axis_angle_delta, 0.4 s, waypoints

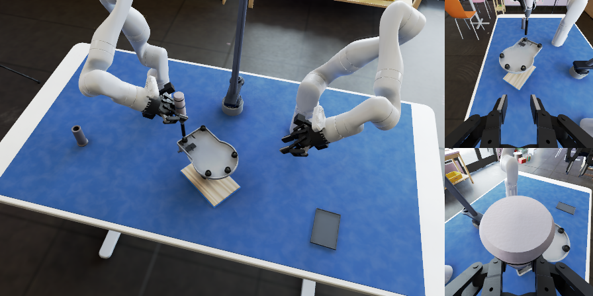R 382 -111 354, -38 66 -64, 87 50 0, 34. L 418 270 350, 0 -72 -70, -100 0 0, 39. Camera 1166 220 1309, -57 -13 -81, -24 97 2

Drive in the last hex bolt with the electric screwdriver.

right position: -0.1 0.0 -0.5; rotation: 0.52 0.76 0.39 0.1; gripper: 0.0
left position: 0.0 0.0 0.0
